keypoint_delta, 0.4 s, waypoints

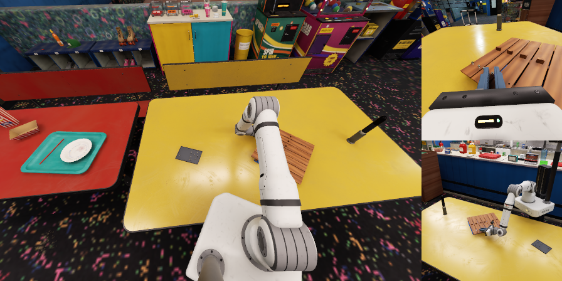R 404 741 580, 97 26 6, 7 -3 -100, 11. Base. Head 22 55. Camera 785, 0 82 57, 100 0 0

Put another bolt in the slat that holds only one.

R499492499500502501500502501 B500500500 E500500
